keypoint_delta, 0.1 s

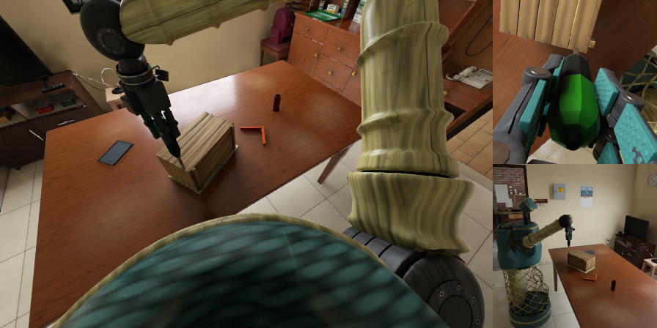R -226 333 353, -2 100 1, 85 2 -53, 31. Base. Head -17 54. Camera 677, 0 81 59, 100 0 0

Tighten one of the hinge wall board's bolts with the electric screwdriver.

R500504500508501496492501506 B500500500
